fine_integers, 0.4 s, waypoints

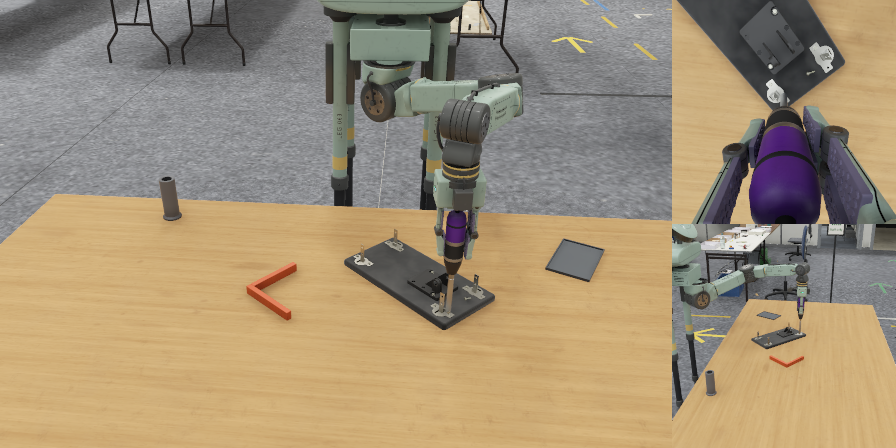R 810 140 170, -1 1 -100, -10 99 1, 36. Base. Camera 1822 23 788, -86 -9 -50, -10 100 -1
81028,14049,17037,1583,-31295,-144,3557,0,0,0

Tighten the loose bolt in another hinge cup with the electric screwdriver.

81242,13914,17229,1578,-31297,-150,2045,1,-1,-1
